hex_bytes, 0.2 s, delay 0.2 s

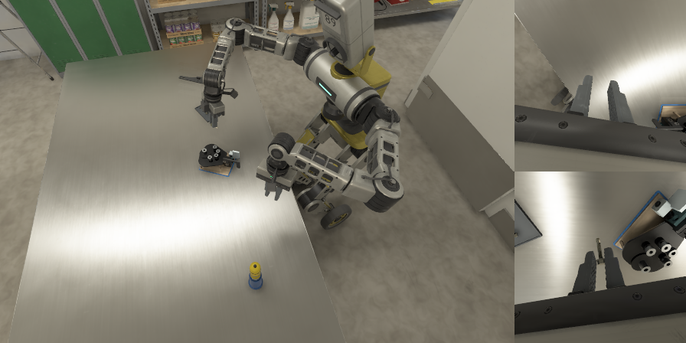R -186 872 820, -11 99 -10, 52 -3 -86, 14. L 46 810 447, -8 98 -16, -88 0 47, 23. Base. Camera 1743, 0 83 55, 100 0 0

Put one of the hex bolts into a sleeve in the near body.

7879EB7F085456486AFF5800800800800800800C98800800800
